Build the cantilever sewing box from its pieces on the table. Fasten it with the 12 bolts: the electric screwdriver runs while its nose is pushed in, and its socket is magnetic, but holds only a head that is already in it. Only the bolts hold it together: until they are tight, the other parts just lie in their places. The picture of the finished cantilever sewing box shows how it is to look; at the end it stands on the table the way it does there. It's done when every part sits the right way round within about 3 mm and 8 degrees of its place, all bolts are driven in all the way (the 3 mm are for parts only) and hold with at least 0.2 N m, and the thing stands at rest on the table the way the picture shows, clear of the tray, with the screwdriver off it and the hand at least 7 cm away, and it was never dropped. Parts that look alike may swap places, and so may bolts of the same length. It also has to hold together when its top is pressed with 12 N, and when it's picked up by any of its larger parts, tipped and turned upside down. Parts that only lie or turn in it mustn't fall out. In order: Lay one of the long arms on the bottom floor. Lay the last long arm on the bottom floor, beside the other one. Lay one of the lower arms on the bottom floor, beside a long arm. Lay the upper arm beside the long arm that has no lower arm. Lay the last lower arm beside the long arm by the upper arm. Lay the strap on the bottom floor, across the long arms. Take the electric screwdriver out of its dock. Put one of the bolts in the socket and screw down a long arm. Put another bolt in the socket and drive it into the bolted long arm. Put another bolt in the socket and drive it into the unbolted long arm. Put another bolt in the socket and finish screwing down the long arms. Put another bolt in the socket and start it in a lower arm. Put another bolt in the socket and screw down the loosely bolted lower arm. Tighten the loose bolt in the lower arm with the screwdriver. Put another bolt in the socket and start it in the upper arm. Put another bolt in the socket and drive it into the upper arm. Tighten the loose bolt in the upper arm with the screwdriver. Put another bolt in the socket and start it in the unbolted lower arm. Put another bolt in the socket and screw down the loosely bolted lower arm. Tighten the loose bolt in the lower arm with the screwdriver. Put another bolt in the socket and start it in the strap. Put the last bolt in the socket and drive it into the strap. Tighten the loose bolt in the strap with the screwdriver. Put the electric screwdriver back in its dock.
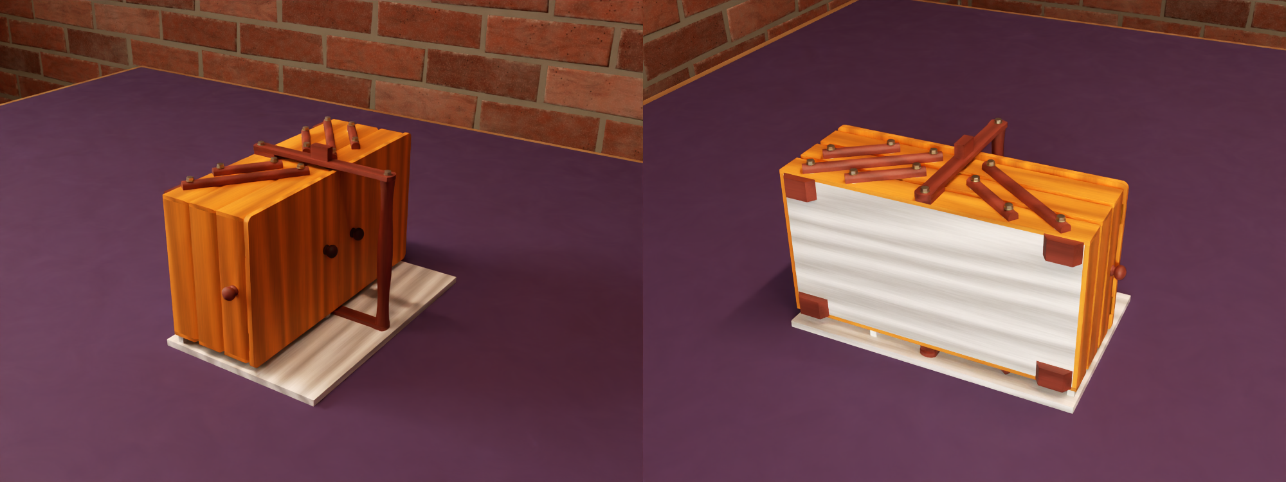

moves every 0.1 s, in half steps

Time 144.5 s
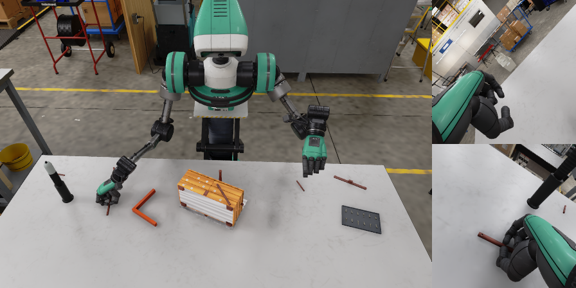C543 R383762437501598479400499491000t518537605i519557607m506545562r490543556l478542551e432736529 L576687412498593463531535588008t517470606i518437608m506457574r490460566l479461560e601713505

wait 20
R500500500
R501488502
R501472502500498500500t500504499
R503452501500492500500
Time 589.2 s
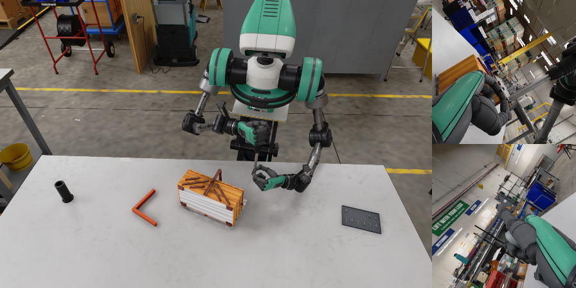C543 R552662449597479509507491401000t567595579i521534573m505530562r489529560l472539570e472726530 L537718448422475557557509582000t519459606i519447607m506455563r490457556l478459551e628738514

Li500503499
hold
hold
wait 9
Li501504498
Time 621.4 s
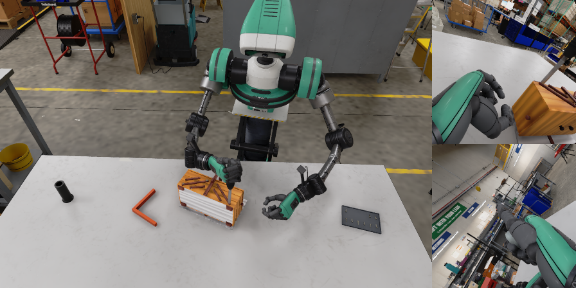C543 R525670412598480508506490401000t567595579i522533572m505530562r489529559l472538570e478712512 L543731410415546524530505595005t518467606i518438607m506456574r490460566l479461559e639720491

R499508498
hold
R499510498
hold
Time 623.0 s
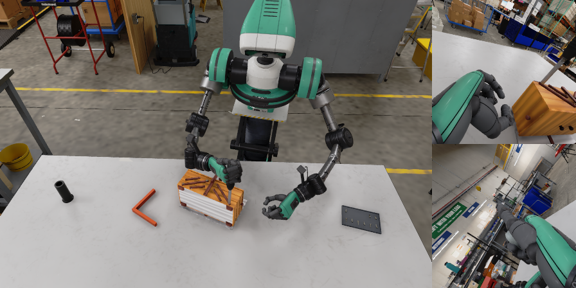C543 R525670412598480509507490401000t568595579i522533571m505530561r489529559l472538569e478713512 L543731410415546524530505595005t518467606i518438607m506456574r490460566l479461559e639720491

Rr499502496l500500496
hold
hold
hold
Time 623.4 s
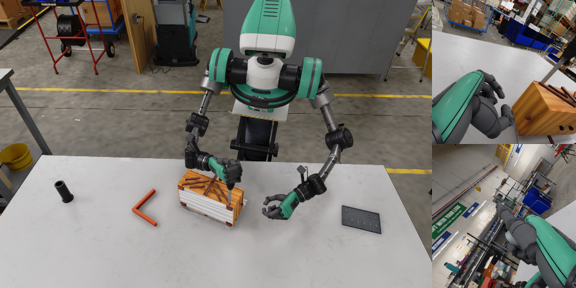C543 R525670412598480508506490401000t568595579i522533572m505530561r489529559l473538569e478713512 L543731410415546524530505595005t518467606i518438607m506456574r490460566l479461559e639720491

hold
hold
hold
hold
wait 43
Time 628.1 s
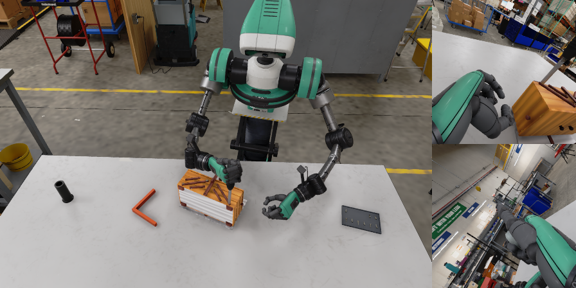C543 R525670412598480508506490401000t568595579i522533572m505530561r489529559l473538569e478713512 L543731410415546524530505595005t518467606i518438607m506456574r490460566l479461559e639720491

hold
hold
hold
hold
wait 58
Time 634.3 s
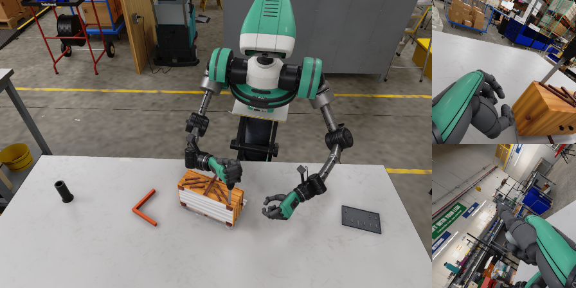C543 R525670412598480508506490401000t568595579i522533572m505530561r489529559l473538569e478713512 L543731410415546524530505595005t518467606i518438607m506456574r490460566l479461559e639720491

hold
hold
hold
L505496497
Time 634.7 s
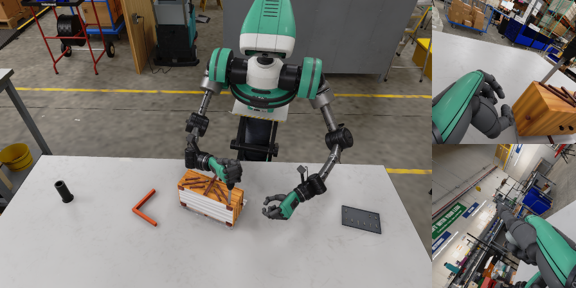C543 R525670412598480508506490401000t568595579i522533572m505530561r489529559l473538569e478713512 L543731410415546524530505595005t518467606i518438607m506456574r490460566l479461559e639720491

R500504500 L515492493
R500500500 L532492487500494496500t500499500i500501500
R500498500 L553498484500484488500t500496499i500504499m500500498r500500498l500500499
R500494500e494496501 L573506481499474479500t500493497i501507497m500500497r500500497l501500497
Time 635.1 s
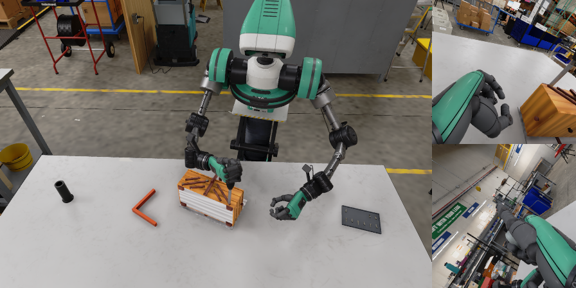C543 R525670412598480508506490401000t568595579i522533572m505530561r489529559l473538569e478713512 L551730407416551518523503597001t518465605i518441607m506456573r490460565l479461559e643718492

R500488500 L585514478497468472500t501489495i502510495m500500497r500500497
R500486500 L591518479496464467500t500492497i501507497m500500497r500500497l501499497
R501482502 L591520484499464468500m500500497r500500497l500500498
R503484505 L592516490502466468500t499506503i499495504m500500502r500499503l499500503
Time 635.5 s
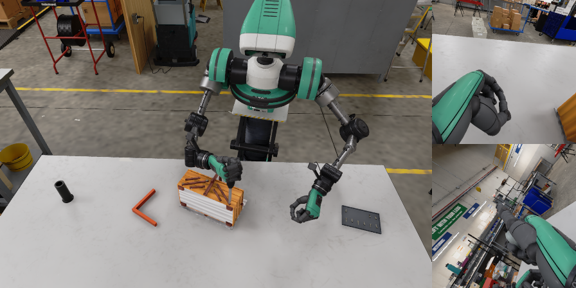C543 R525667412597479508506491401000t568595579i522533571m505530561r489529559l473537569e477711511 L570734402428569497499502600000t518458603i519447605m507456569r490460561l479461555e655711496

R503478505500498500500 L595516493504468472500m500499503l499500503
R513476520500494500500 L596516500505470474500l500500503
R529476543500490500500 L596516504505472474500m500500502r500500502l501500502
R542478564498486501500 L597514508508474474500
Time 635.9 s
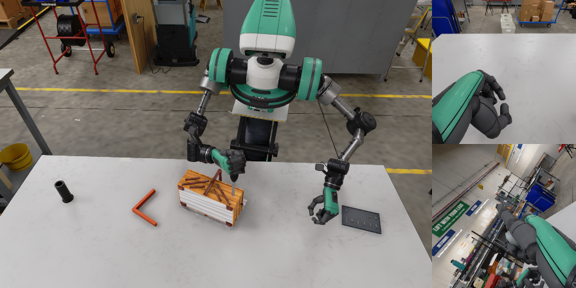C543 R529663418597478513511491401000t568595579i522533571m505530561r489529559l473537569e476712512 L591738402444582486478502597001t517464606i519442608m507456573r490459566l479461559e663706501

R547476577498482501500 L597514513509474476500
R549474580500480500500 L596518518509474476500m500501501e537458522
R554472580500480500500e487512517 L595520521510474478500
R554474580498480501500 L594522522511474479500
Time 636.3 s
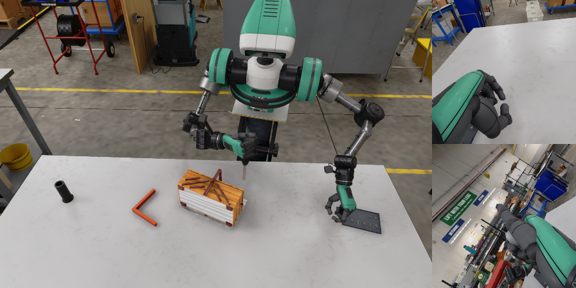C543 R540658435594478525524491403000t568595579i522533571m505530561r489529559l473537569e474716517 L612742405461590482460501591001t517465606i519442608m507457574r490459566l479461560e670698506

R552472581498480501500 L591524526511474479500
R549476576498480501500 L590526531513474480500
R546478568498482501500 L588522533513474480500
R536486551498486501500 L580526531512478481500
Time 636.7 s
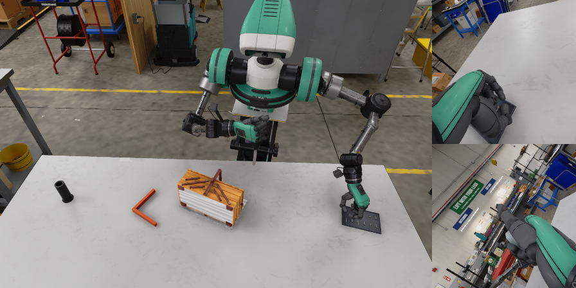C543 R550653450590478537536490407000t568595579i522533571m505530561r489529559l473537569e473718519 L631747412477596484444500583000t517465606i519442608m507457574r490459566l479461560e676688509

R522496531 L567532525509482485500
R508502514500496500500 L545534517508488490500
L520530509504494495500
L502522503
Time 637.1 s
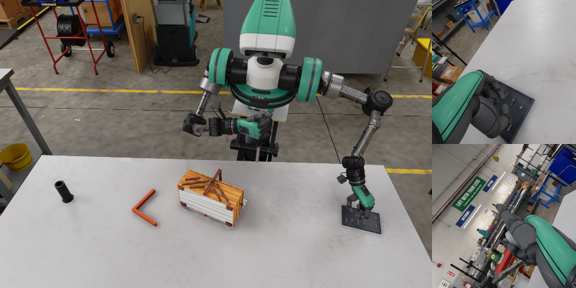C543 R551654453589477540538490408000t568595579i522533571m505530561r489529559l473537569e474719520 L639754415484598487438500578000t517465606i519442608m507457574r490459566l479461560e677685511

hold
hold
hold
L500500500
R498498501499500503500
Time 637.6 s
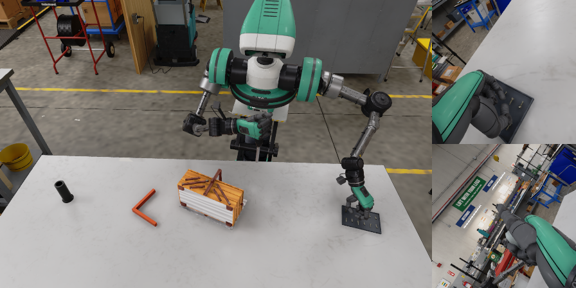C543 R551653453589477540538490408000t568595579i522533571m505530561r489529559l473537569e474719520 L639755414484598487438500578000t517465606i519442608m507457574r490459566l479461560e676687511

hold
hold
R501500502
hold
hold
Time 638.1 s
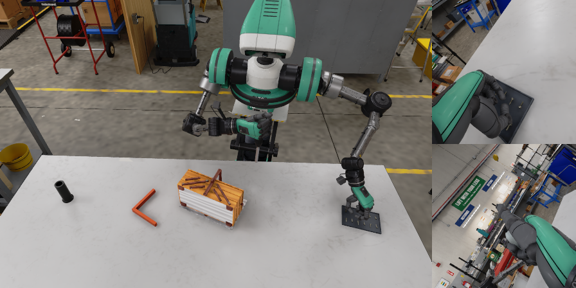C543 R551654453589478540538491408000t568595579i522533571m505530561r489529559l473537569e474719520 L639755414484598487438500578000t517465606i519442608m507457574r490459566l479461560e676687511

hold
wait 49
L500504500500502500500
L498512497500504500500
L498522492500506500500
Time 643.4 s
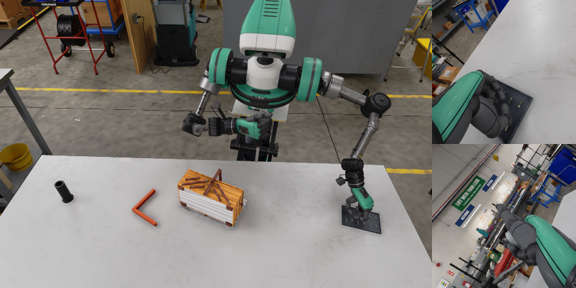C543 R551654453589478540538490408000t568595579i522533571m505530561r489529559l473537569e474719520 L638757414483598487439500579000t517465606i519442608m507457574r490459566l479461560e676688511

L498528489500508500500
L499526491500508500500
L498520497
L500510500
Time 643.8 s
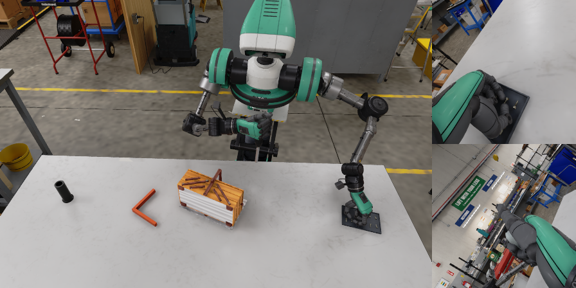C543 R551654453589478540538490408000t568595579i522533571m505530561r489529559l473537569e474719520 L638761412483598488443500582000t517465606i519442608m507457574r490459566l479461560e675693510

hold
Lt500500501
Li499499501
hold
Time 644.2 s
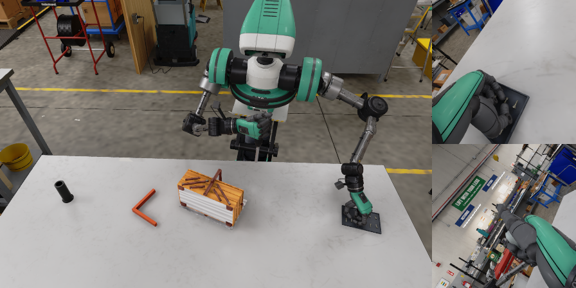C543 R551654453589478540538490408000t568595579i522533571m505530561r489529559l473537569e474719520 L638761412483598488443500582000t518464606i518442608m507457574r490459566l479461560e674693510

Li499498501
L501506502i500500501
Li500501500
Lt500498499i500503499m500500499r500500498l500500498
Lt500496498i501504498m500500497r500500497
Lm500500497l500500497
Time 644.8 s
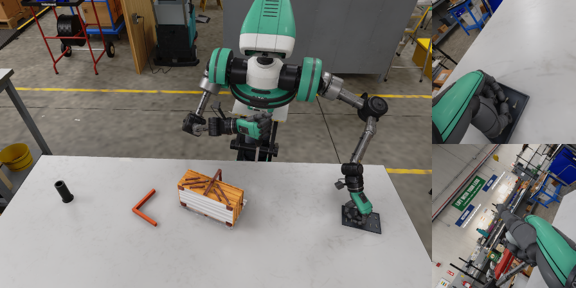C543 R551654453589478540539490408000t568595579i522533571m505530561r489529559l473537569e474719520 L638761412483598488443500582000t518462605i519445606m507457573r490459564l479461558e674693510

Li500502499m500500497r500500497
Lm500500497r500500497l501500497
Lt500499500i500501500m500500497
Lm500500497r499500497l500499498
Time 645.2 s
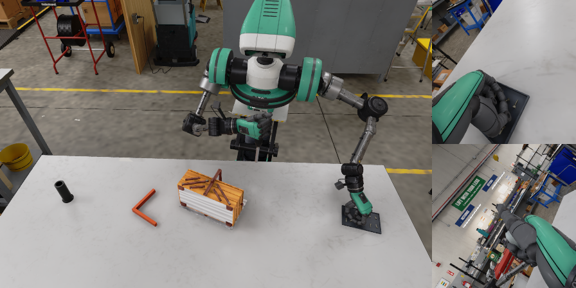C543 R551654453589478540539490408000t568595579i522533571m505530561r489529559l473537569e474719520 L638762412483598488443500582000t518460604i519446605m507457569r491459561l480461555e674693510

Lt500499500i500502500m500500497l500500498
Lt500498500m500500497r500499497l500500498
Lm500500497r500499497l500499498
Lm500499498
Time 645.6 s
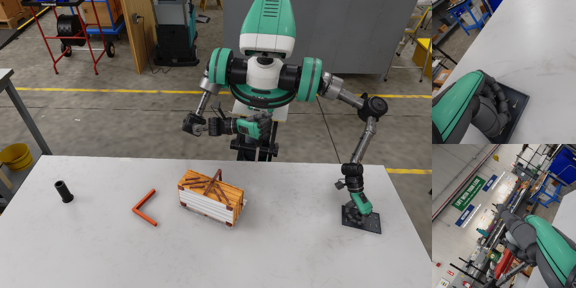C543 R551654453589478540539490408000t568595579i522533571m505530561r489529559l473537569e474719520 L638761412483598488443500582000t518460604i519446606m507457565r490459558l479460553e674693510

Li500502500m500499498r500499498l500499499
Lm500499499l500499499
Lr500499499
Lt500497499i500503499r499499499
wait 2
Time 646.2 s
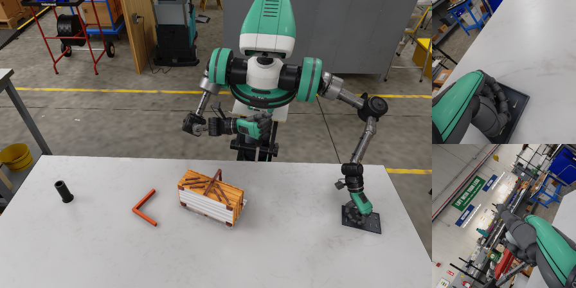C543 R551654453589478540538490408000t568595579i522533571m505530561r489529559l473537569e474719520 L638761412483598488443500582000t518460605i519447606m507455563r490457556l478458551e674693510

hold
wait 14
L499496503t501496498i501504498
Ri500502494r500501497 L500484500
Ri500502495m500502497l500501497 L489468497499502503500
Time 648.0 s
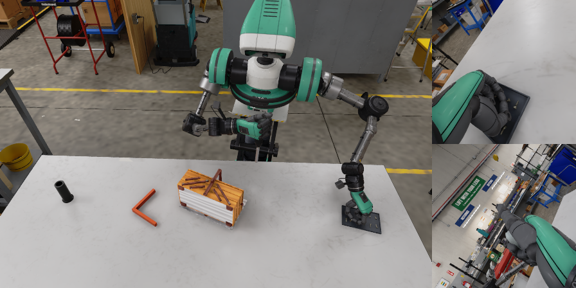C543 R551654453589478540538491408000t568595579i522533572m505530561r489529559l473537569e474719520 L638759412483598488443500582000t518460605i519447607m507455563r490457556l478458551e675692510

L470456497496508509500t500495498
Rr500501498 L445454499492514517500
Ri500501495 L424458495489520523500e503486498
Rl500500497 L413464492489524528500
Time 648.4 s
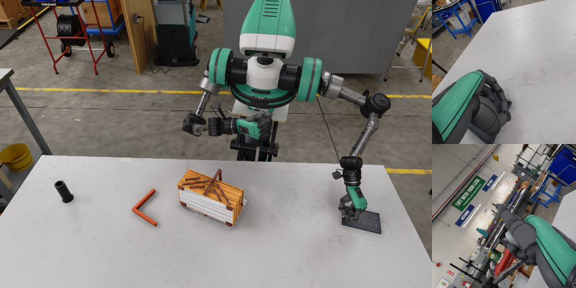C543 R551654453589478540539490408000t567595579i521533572m505530562r489529559l473538569e474719520 L625750411469594485452498588000t518460605i519447607m507455563r490457556l478458551e676689510

L409464490487526529500i500505497
Ri500502496 L409464490487526529500
L410464492488524531500i501505497
L409464497489524532500
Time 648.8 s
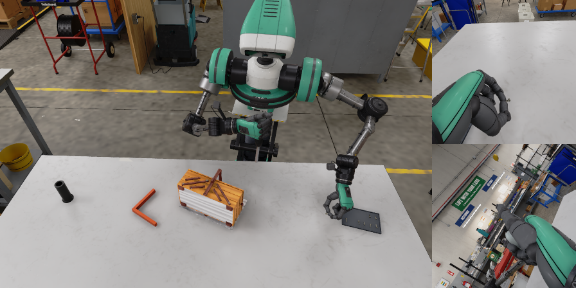C543 R551654453589478540539490408000t567595579i521534572m505530562r489529560l473538569e474719519 L605743409447584485469498595000t518460605i519447607m507455563r490457556l478458551e674693509

L408466503490526534500
L408470510492528536500
L409472516494528536500
L410474522495530538500
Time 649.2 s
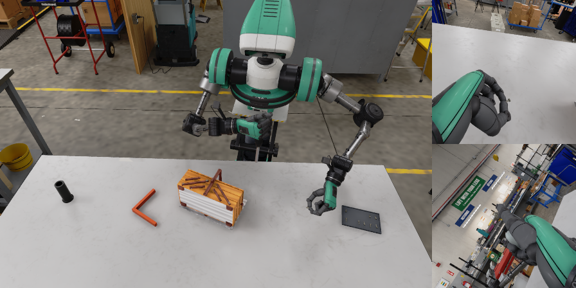C543 R551654453589478540538490408000t567595579i521534572m505530562r489529560l473538569e474719519 L585736412426567494489497599000t518460605i519447607m507455563r490457556l478458551e671699507

L410476530498530539500
L412478536499530540500
L412478540502532541500
R500504500498504501500 L415482545506534543500
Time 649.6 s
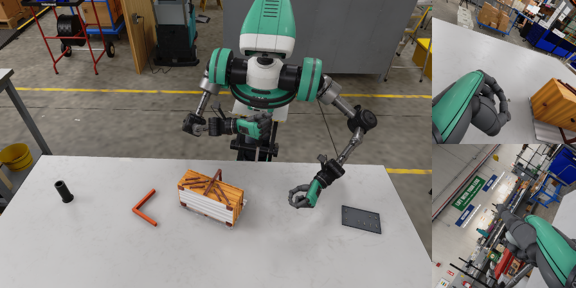C543 R551654453589478539538490408000t567595579i521534572m505530562r489529560l473538569e474719519 L566731420411544512512497599000t518460605i519447607m507455563r490457556l478458551e665707505

R501512497498510501500 L419482552508536547500
R501522494500516500500 L428482558512538549500
R503526493500522500500 L434480564517540551500
R504528495500522500500 L440480567520540551500
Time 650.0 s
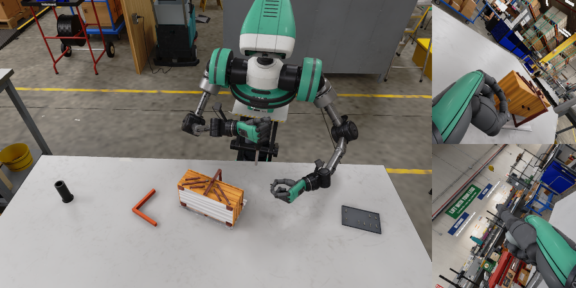C543 R552659451593478528526490404000t567595579i521534572m505530562r489529560l473538569e472722523 L551725433409509540540497592000t518460605i519447607m507455563r490457556l478458551e651723507

R502524496500520500500 L445482567520540548500
R501516497500514500500 L450484559516532537500
L454484547510522524500
L463490535505510511500
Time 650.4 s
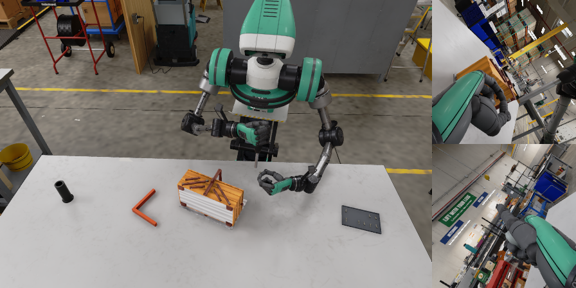C543 R552662450595477520519490402000t567595579i521534572m505530562r489529560l473538569e471724527 L542722444419484556557500582000t518460605i519447607m507455563r490457556l478458551e639732509

R501498502499500503500 L471492525502504503500
L482496516
hold
L498498501
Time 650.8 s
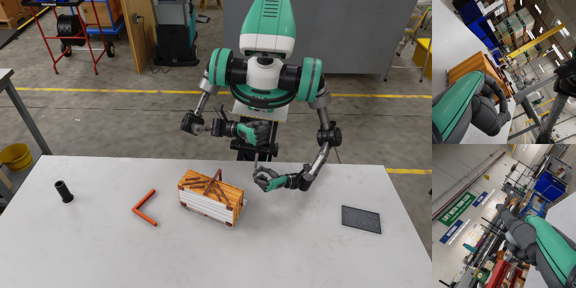C543 R552662450595478520519490402000t567595579i521534572m505530562r489529560l473538569e471724527 L538721448420482557558500581000t518460605i519447607m507455563r490457556l478458551e637733510

hold
hold
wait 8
Lt501496498
hold
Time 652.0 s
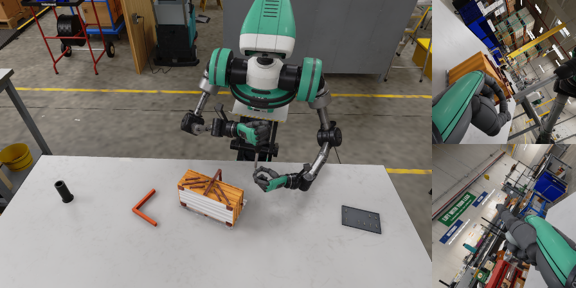C543 R552662450595478520519490402000t567595579i521534572m505530562r489529560l473538569e471724527 L538720447420483557558500581000t518460605i519447607m507455563r490457556l478458551e637733510

hold
hold
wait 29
L498498501501504502500
L498496501504510502500
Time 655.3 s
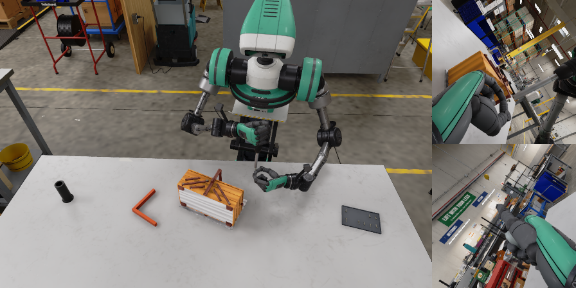C543 R552662450595478520519490402000t567595579i521534572m505530562r489529560l473538569e471724527 L538720448421482559560500580000t518460605i519447607m507455563r490457556l478458551e637733510

L498494501507516503500
L498494501507518503500
L498494501504512502500
L498494501
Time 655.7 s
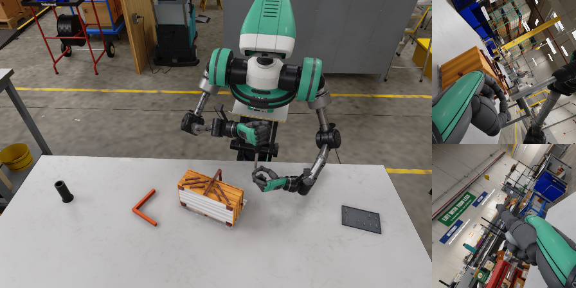C543 R552662450595478520519490402000t567595579i521534572m505530562r489529560l473538569e471724527 L538719448428478565567498574000t518460605i519447607m507455563r490457556l478458551e634732506

hold
hold
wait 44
L500498500
L500494500500502500500
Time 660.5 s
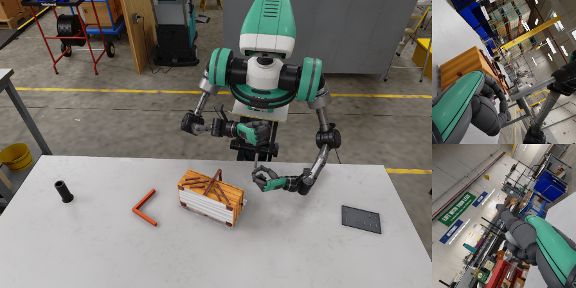C543 R552662450595478520519490402000t567595579i521534572m505530562r489529560l473538569e471724527 L538719448428478565567498574000t518460605i519447607m507455563r490457556l478458551e634732506

L499492498501502502500
hold
L500496500
hold
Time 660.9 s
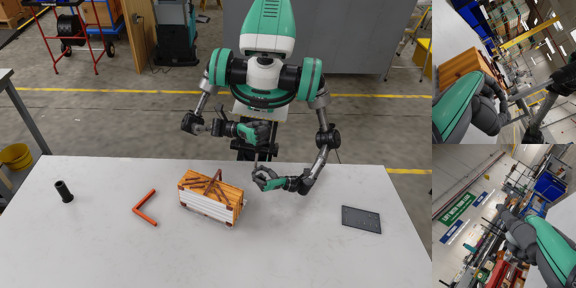C543 R552662450595478520519490402000t567595579i521534572m505530562r489529560l473538570e471724527 L538718448428477566568498573000t518460605i519447607m507455563r490457556l478458551e634732505

L501496502
Lt500496498
hold
L500500500
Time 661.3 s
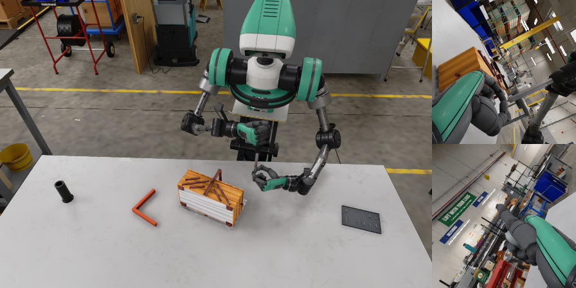C543 R552661450595478520519490402000t567595579i521534572m505530562r489529560l473538570e471724527 L538717448428477566568498573000t518460605i519447607m507455563r490457556l478458551e634732505

L500502500
L499504503
L499504503
hold
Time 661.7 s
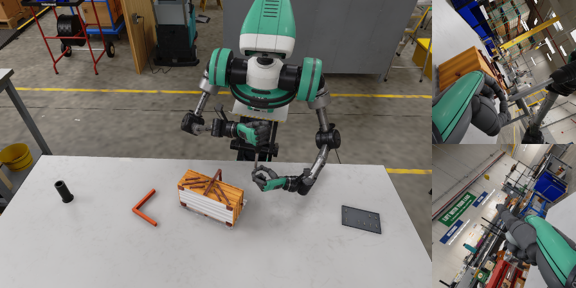C543 R552662450595478520519490402000t567595579i521534572m505530562r489529560l473538569e471724527 L537718448428477566568498573000t518460605i519447607m507455563r490457556l478458551e634732505

L500502500
hold
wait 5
Li501506497
Lt501495498
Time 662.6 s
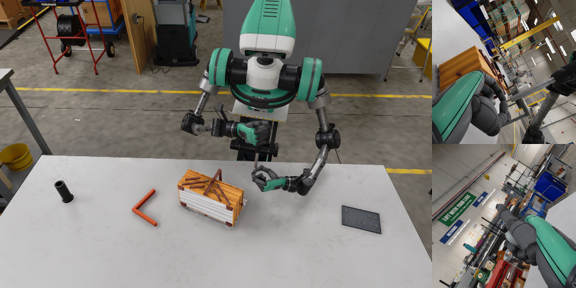C543 R552661450595478520519490402000t567595579i521534572m505530562r489529560l473538570e471724527 L537718448428477566568498573000t518460606i519447607m507455563r490457556l478458551e634732505

hold
Li501505497
hold
hold
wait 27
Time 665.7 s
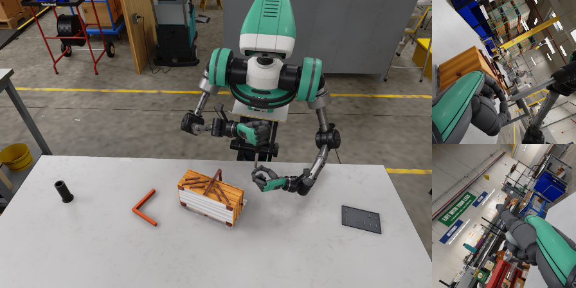C543 R552661450595478520519490402000t567595579i521534572m505530562r489529560l473538570e471724527 L537718448428477566568498573000t518460606i519447607m507455563r490457556l478458551e634732505

Ri500502500m500502501r500502501l500501499 Lt501497498i501503498
Ri500502499m500502500 Lt500499500i500501500
Ri500501498r500502500 Lt500501500i500499500
Ri500501496m500502498 Lt500502500i500498500
